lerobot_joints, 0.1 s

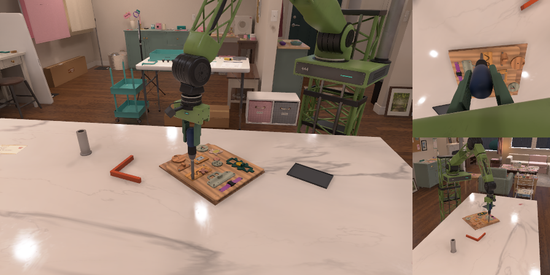R joints 2 58 88 1 32 -12, 970 -30 171, 3 1 -100, 17 -99 0, 34. Torso joints 816. Base. Camera 1478 572 593, -62 -64 -45, -72 69 0
{"j1.pos": 1.9, "j2.pos": 57.5, "j3.pos": 88.3, "j4.pos": 0.8, "j5.pos": 32.4, "j6.pos": -12.4, "grip.pos": 33, "t1.pos": 815.7, "forward.pos": 0.0, "left.pos": 0.0, "turn_left.pos": 0.0}

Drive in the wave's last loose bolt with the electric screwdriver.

{"j1.pos": 1.9, "j2.pos": 57.8, "j3.pos": 88.4, "j4.pos": 0.8, "j5.pos": 32.0, "j6.pos": -12.4, "grip.pos": 23, "t1.pos": 815.3, "forward.pos": 0.0, "left.pos": 0.0, "turn_left.pos": 0.0}
